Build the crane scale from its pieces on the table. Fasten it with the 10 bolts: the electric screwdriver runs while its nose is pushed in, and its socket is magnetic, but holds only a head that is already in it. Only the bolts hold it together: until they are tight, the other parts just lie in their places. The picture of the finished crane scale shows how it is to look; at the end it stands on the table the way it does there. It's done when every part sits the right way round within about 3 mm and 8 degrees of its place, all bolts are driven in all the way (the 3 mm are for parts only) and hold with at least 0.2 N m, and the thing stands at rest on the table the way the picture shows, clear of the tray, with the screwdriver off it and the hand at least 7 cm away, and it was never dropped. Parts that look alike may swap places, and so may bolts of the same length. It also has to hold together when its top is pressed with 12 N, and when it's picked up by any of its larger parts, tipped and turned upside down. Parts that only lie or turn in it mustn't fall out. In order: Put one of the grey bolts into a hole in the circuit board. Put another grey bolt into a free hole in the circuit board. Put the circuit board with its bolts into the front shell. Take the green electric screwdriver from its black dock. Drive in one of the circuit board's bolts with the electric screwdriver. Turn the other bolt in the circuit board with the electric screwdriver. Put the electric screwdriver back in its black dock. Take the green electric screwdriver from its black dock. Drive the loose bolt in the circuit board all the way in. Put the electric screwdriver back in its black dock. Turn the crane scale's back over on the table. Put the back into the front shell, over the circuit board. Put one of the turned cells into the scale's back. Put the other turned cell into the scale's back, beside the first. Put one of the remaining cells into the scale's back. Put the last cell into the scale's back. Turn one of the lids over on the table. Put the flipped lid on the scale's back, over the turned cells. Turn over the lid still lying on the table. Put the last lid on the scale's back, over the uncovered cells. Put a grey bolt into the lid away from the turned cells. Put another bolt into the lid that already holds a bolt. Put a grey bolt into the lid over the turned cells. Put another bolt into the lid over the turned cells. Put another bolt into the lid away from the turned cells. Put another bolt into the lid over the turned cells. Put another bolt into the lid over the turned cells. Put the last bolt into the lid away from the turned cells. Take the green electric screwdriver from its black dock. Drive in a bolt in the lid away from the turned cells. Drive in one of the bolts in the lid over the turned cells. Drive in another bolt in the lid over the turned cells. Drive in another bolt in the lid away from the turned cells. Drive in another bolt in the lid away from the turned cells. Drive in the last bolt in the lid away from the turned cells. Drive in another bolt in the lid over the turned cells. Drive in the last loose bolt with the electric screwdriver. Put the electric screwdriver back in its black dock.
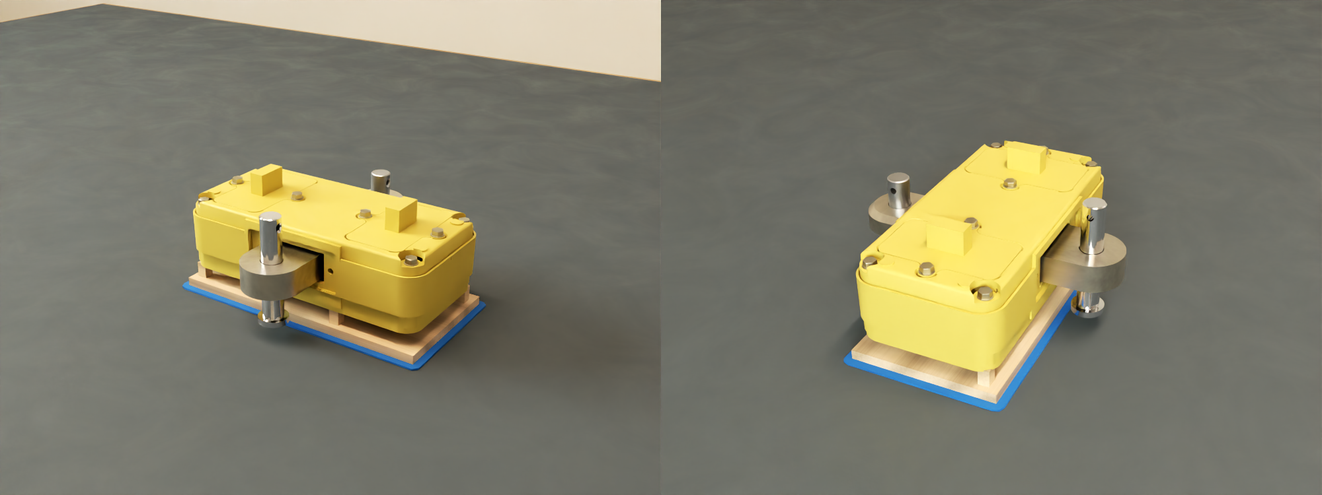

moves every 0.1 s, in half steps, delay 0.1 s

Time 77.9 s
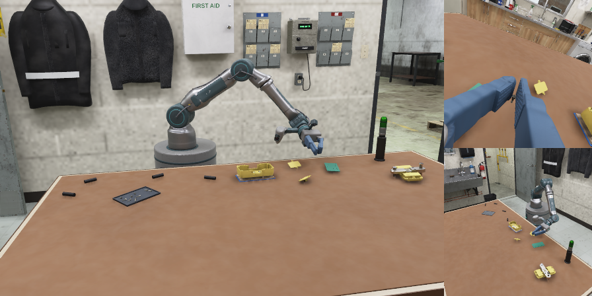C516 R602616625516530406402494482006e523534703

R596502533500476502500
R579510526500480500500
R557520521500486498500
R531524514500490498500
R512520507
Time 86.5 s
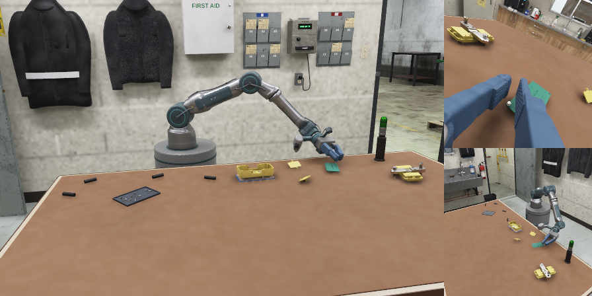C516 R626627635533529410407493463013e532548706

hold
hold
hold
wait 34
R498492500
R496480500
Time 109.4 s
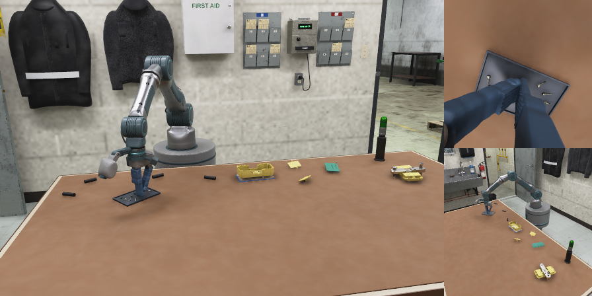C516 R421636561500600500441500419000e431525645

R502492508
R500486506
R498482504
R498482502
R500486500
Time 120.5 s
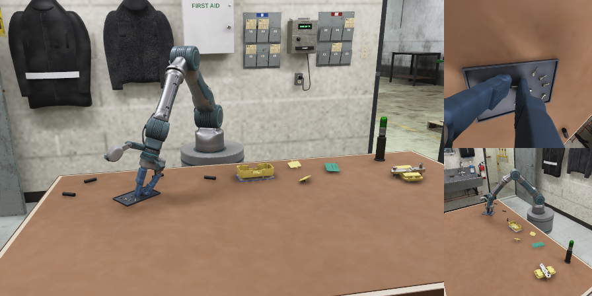C516 R418637560469593482420464453013e460516643

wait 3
R500506502
R500510502
R500514502
R500516502
hold
R500518502500500500496
hold
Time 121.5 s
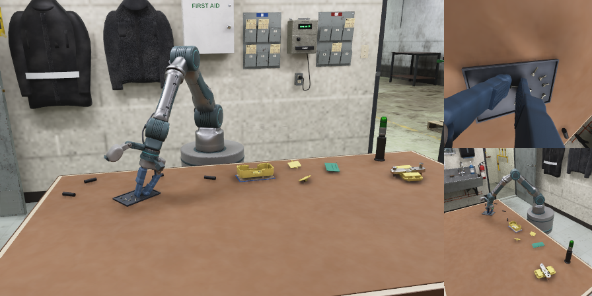C516 R418637560469593482420464453013e460516643

hold
hold
hold
hold
R500518502502500498496
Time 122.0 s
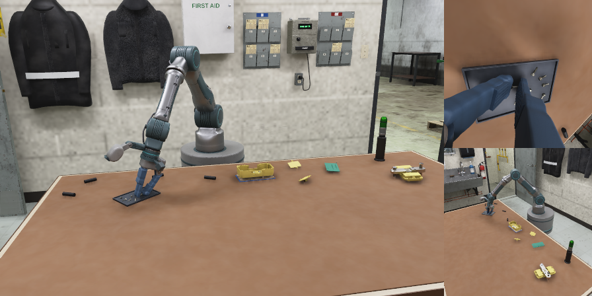C516 R418637560469593481420463453011e460516643

R500518502502500498509
R500518502502500498490
R500518502502500498495
R500518502500500498497
R500518502500500500495
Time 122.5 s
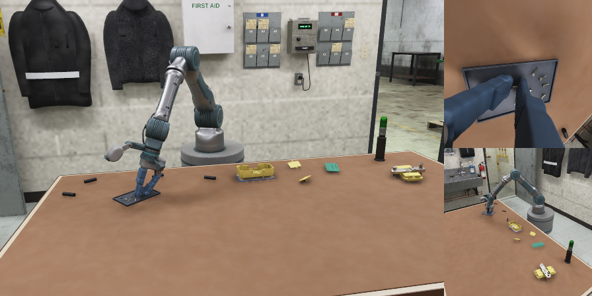C516 R418637560469593482420464453010e460516643

hold
R500518502502500498500
hold
R500518502502500498514
hold
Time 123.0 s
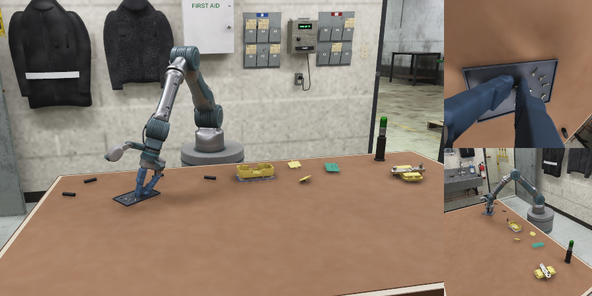C516 R418637560469593481420464453010e460516643

hold
R500516502500500498497
R502518504
R502516506
R500496500
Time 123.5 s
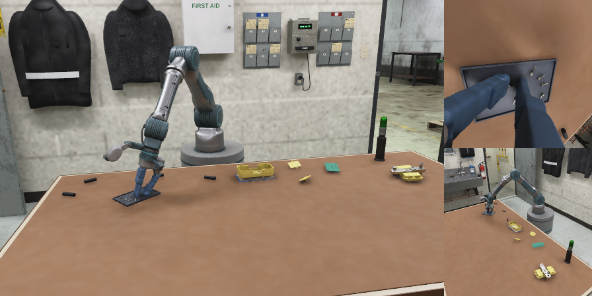C516 R418636560470593481419465453015e459516643

hold
R500496500
hold
hold
hold
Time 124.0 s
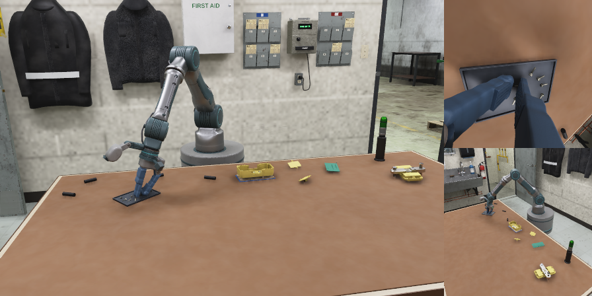C516 R418636560470593482420464453010e460516644

R500502504
R502506506
hold
R500502506
R500500506
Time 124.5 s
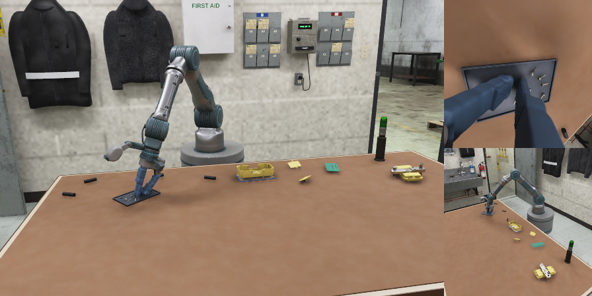C516 R418636560469593481420464453010e460516644

hold
R500498502
R502498502500500500507
R502494500
R502488500502500498500
R500482502504500494500
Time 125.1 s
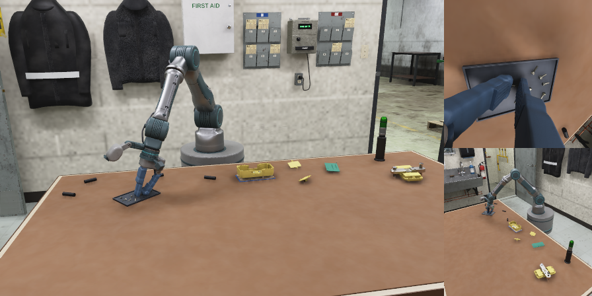C516 R418636561470593481420464453016e460516644

R498476502504500492500
R500474502505500490500
R502476500504500492500
R502484500502500494500
hold
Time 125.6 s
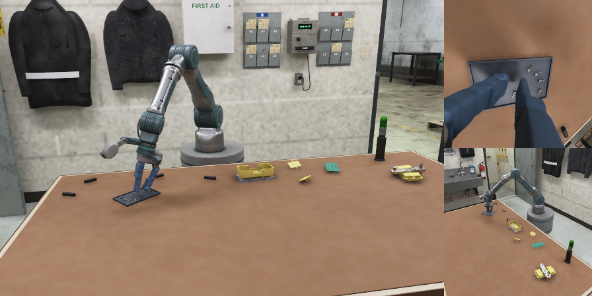C516 R418631560476596485417472451017e459515645

hold
hold
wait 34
R498492502502496500500
R496488502504490500500
R492484498510474501500
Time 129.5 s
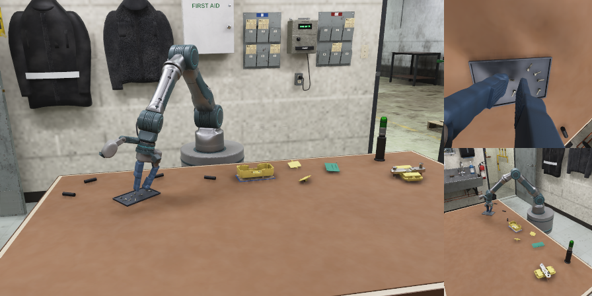C516 R418630560477596486418473450017e458515645

R486482491516456501500
R483486487520440499500
R481490485522428497500
R479494485522422495500
R475494483520420493500
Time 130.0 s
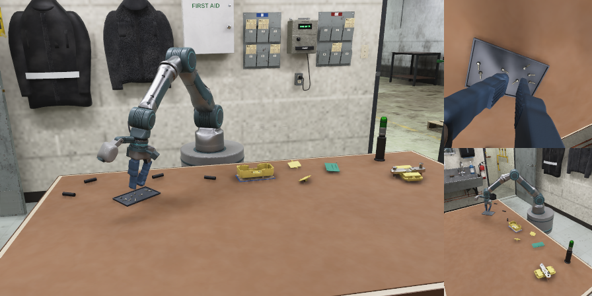C516 R415627558483598492446484417017e455518643

R475494483516420491500
R475494483513420489500
R477492485511424489500
R481492485509430488500
R487494489505446490500
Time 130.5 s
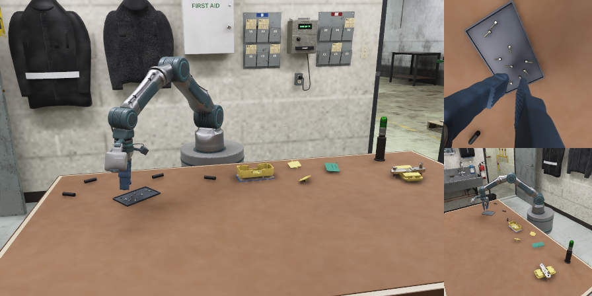C516 R408626553495600498515499401017e448527636

R492496496502466494500
R498496500502484498500
R500498500500494498500
hold
hold
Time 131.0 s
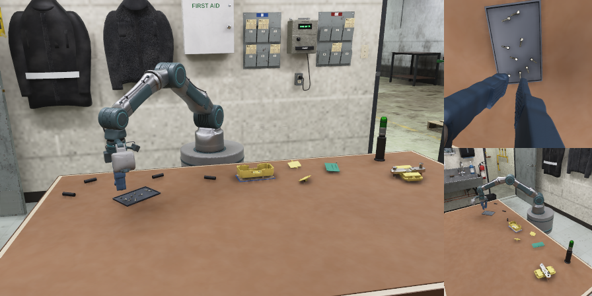C516 R406626551501600501542501409017e444532634

R502496502
hold
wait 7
R502498504500506500500
R506500506500516500500
R507498514500534500500
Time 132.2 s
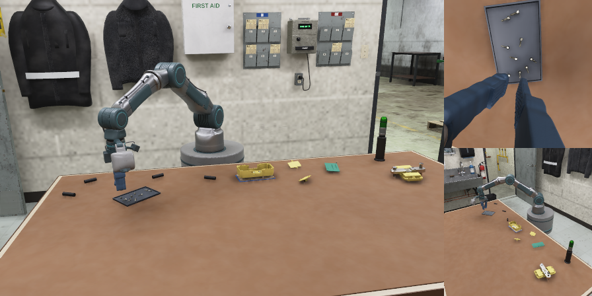C516 R406626551501600500541500409017e444532634

R509496520500550500500
R509496526500564502500
R513498529500574500500
R514498531500578500500
R512496531500578500500
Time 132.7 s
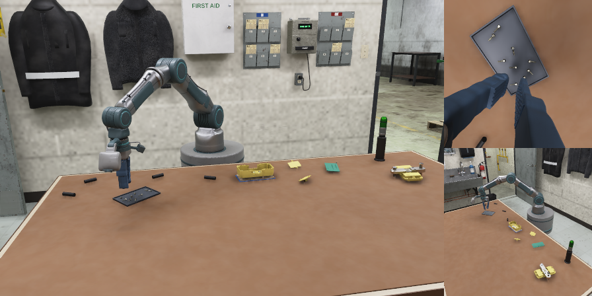C516 R408626556501600500494500400017e446527638

R510496531502578500500
R508496530502578500500
R510498531502574500500
R511498529500568500500
R509498522500552500500
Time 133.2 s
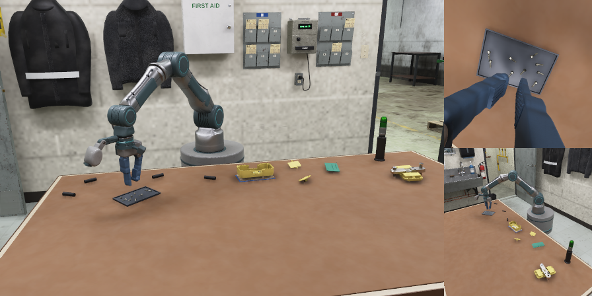C516 R411626564501600501431501428017e448521642

R507498518500534500500
R503496510500518500500
hold
hold
hold
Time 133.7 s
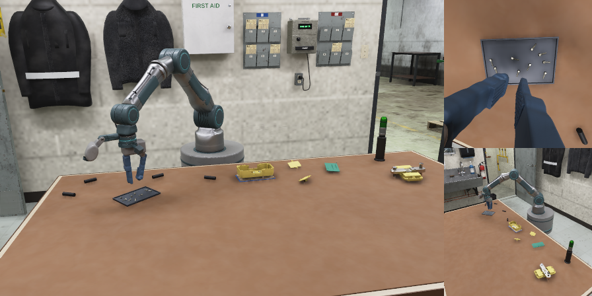C516 R412625567501600500413501451017e449518645

R502498502
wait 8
R502500500500500504500
R506504494498500508500
R515512487491500516500
R521520477485498525500
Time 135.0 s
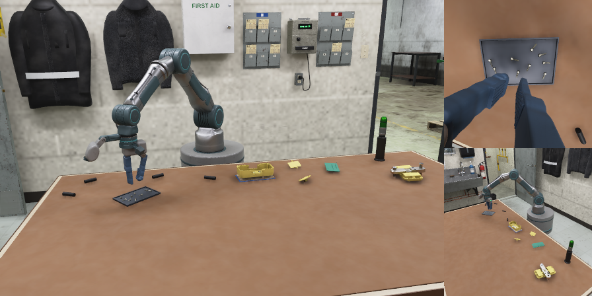C516 R412626567499600500413499451017e450518645

R525524473482496529500
R523524475485498525500
R517522483489498517500
R508518494493498510500
R504510500
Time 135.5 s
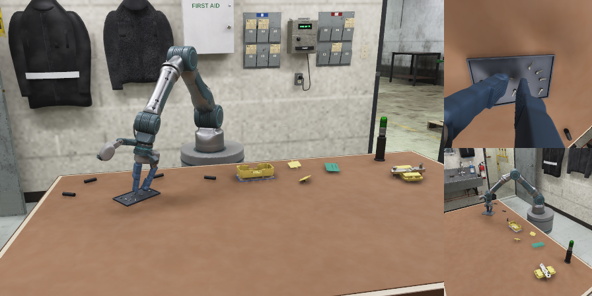C516 R417633561478597488417475451017e457516644

hold
hold
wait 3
R500500502
R502504502
R502508502
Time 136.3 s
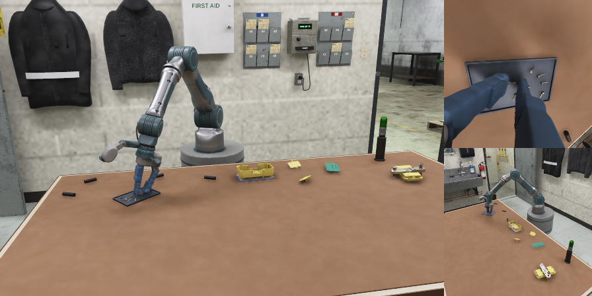C516 R418634561477596486417473451017e458516644

R502506502
R500504502
R500502500
R500504500
R500504500
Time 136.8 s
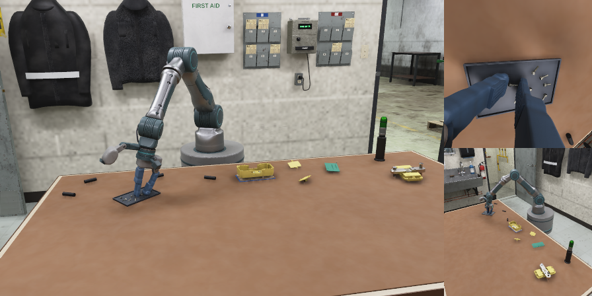C516 R418637561477596486417473451017e457517643

R500498502
hold
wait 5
R500498502500500500495
hold
hold
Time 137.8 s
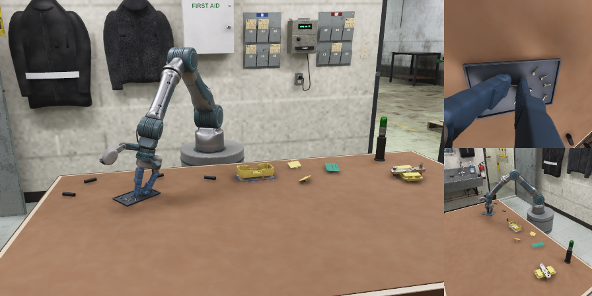C516 R418637561477596486417473451012e457517643

hold
R500498500500502502500
R500498500498502508500
R500500500493500510500
R500500502493498512504
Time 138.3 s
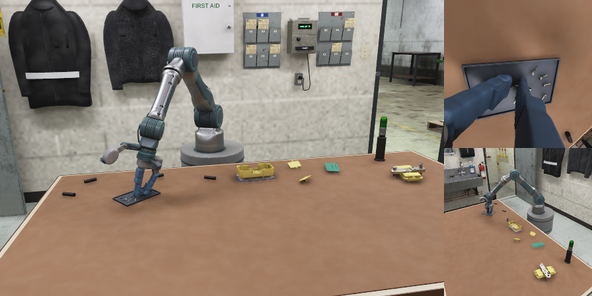C516 R418637560473595485418470452012e458517643

R500500504496500508500
R502500502498500504500
hold
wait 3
R502502502500500500503
R502502502500500500503
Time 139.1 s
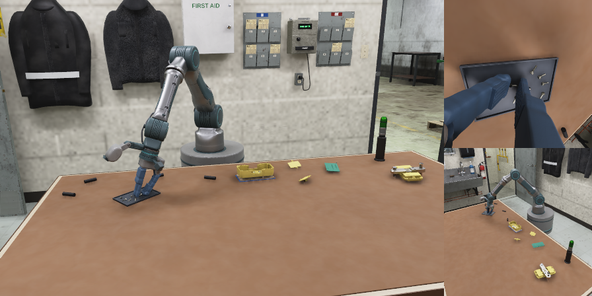C516 R417636560469593482420464452014e459516644

R502502502500500500503
R502502504500500500503
R502502504500500500503
R502502502500500500503
R502504502502500500503
R502510504502500500503
R504514504502500500503
R502518504500500500503
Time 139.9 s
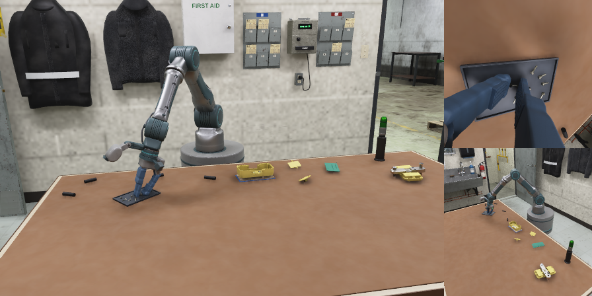C516 R417637561469593482420464452014e459516643

R502518502500500500503
R500518502502500500503
R500518502502500500496
hold
hold
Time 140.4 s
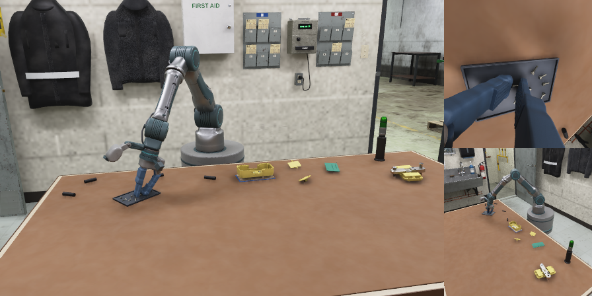C516 R418637561469593482420464452011e459516643

hold
hold
R500518502502500498496
R500518502502500498509
R500518502502500498490
R500518502502500500495
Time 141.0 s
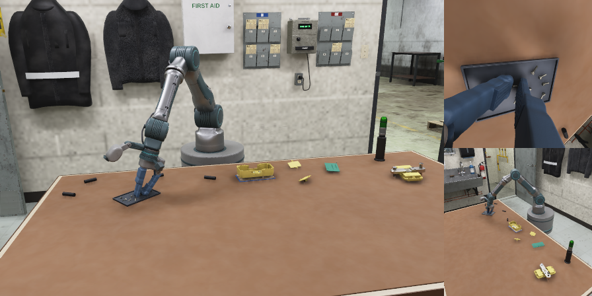C516 R418637561469593482420464452010e459516643

R500518502502500500495
R500518502502500498497
R500518502502500498495
hold
hold
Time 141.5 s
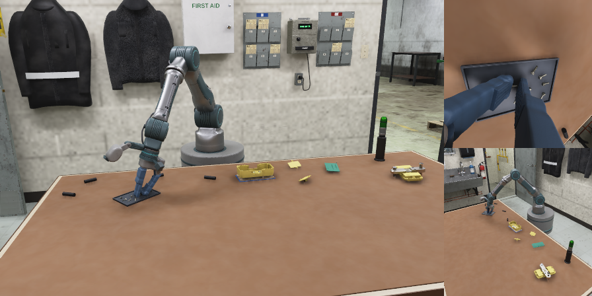C516 R418637561469593482420464452010e459516643

R500518502502500498515
hold
hold
R500518502502500500497
R504518504502500500496
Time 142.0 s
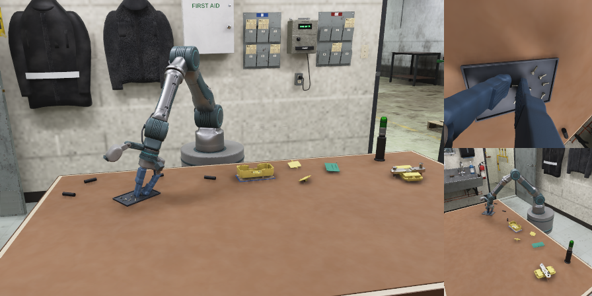C516 R417636560470593482420465452014e459516643

R506518506
R498494500
R498494500500500500500
hold
hold
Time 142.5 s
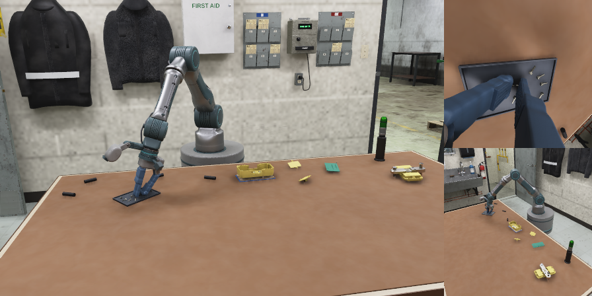C516 R417636560470594482420465452010e459516643

R502498502
hold
R502500502
R502504504
R504506506
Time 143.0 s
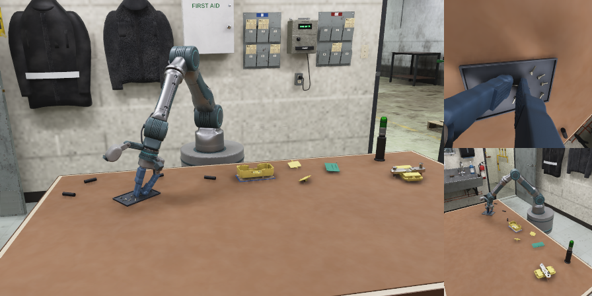C516 R417636560469594482420465452010e459516644

R504502506
R502500504502500498497
R500498502
R500498502500500500500
R500500502
